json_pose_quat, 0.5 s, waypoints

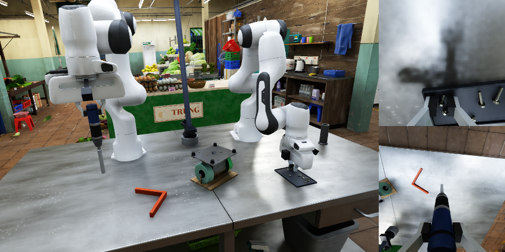R 560 -430 378, 0 0 -100, 9 -100 0, 31. L 487 347 18, 0 0 -100, 99 -11 1, 15. Camera 1300 -319 541, -92 23 -31, 25 97 -5
{"right": {"position": [0.560, -0.430, 0.378], "rotation": [0.001, 0.999, 0.044, -0.001], "gripper": 0.031}, "left": {"position": [0.487, 0.347, 0.018], "rotation": [0.003, 0.745, 0.667, 0.000], "gripper": 0.015}}

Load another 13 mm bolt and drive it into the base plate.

{"right": {"position": [0.560, -0.429, 0.379], "gripper": 0.000}, "left": {"position": [0.486, 0.347, 0.016], "gripper": 0.000}}
